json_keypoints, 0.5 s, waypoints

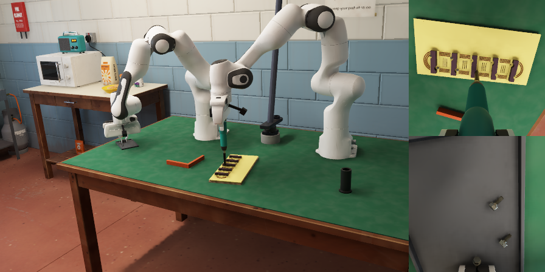R 330 -745 16, 0 0 -100, 77 -64 0, 2. L 435 -23 206, 0 0 -100, 94 33 0, 34. Camera 1935 900 729, -79 -54 -30, -54 84 -7
{"right": {"points": [329.8, -745.1, 136.1, 321.4, -738.0, 16.1, 338.2, -751.9, 16.0]}, "left": {"points": [434.6, -22.7, 326.3, 460.1, -13.5, 206.3, 409.1, -31.5, 206.3]}}

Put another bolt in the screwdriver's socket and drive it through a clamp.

{"right": {"points": [334.3, -736.4, 167.3, 326.6, -729.9, 47.3, 342.0, -742.7, 47.3]}, "left": {"points": [435.4, -23.7, 329.6, 445.2, -20.0, 209.6, 425.4, -27.0, 209.7]}}
